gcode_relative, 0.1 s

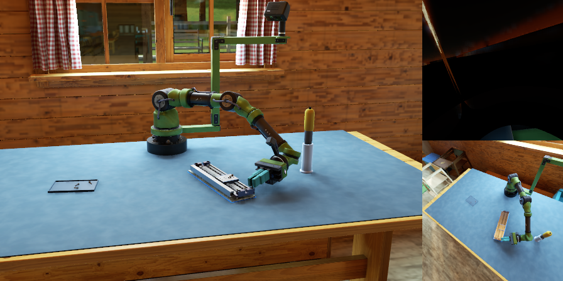R 558 211 50, 59 -80 -14, 81 59 3, 6. Camera 1844 -194 570, -94 20 -28, 20 98 0

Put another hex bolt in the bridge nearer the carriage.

G91 G1 X0.0 Y0.0 Z0.0 A0.0 B0.0 C0.0 S21.0
